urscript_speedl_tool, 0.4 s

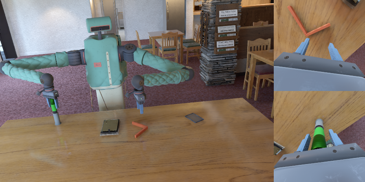R -667 676 1461, 0 100 0, -89 0 45, 62. L -33 705 1360, 0 100 0, -26 0 97, 66. Base. Camera 828, -3 38 92, 100 8 0

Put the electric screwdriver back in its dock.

speedl(in_tool([0.001, 0.001, -0.004, 0.01, -0.01, 0.00]), a=5) # right
rq_move(103) # right
speedl(in_tool([0.001, 0.000, 0.000, 0.00, 0.00, 0.00]), a=5) # left
rq_move(103) # left
set_base([0.000, 0.000, 0.000])
